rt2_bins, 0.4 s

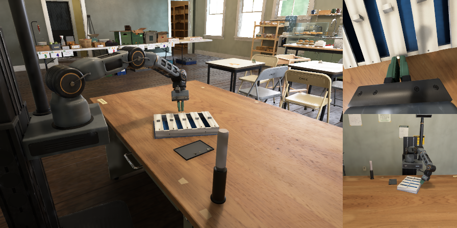R 610 148 58, -13 -42 -90, -94 34 -2, 6. Base. Camera 103 -921 514, 36 85 -38, 92 -39 -2

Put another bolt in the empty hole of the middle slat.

0 130 129 125 128 128 128 255 128 128 128
